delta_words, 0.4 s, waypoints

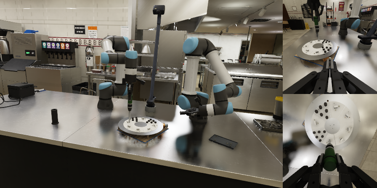R -61 299 1101, 0 100 -1, -2 -1 -100, 30. L 308 394 1089, -91 27 31, 32 0 95, 2. Camera 532, 1 25 97, 100 -5 0

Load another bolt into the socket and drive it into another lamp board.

R right 49 up 44 near 1 tipaway 0 close 30 L right 0 close 2
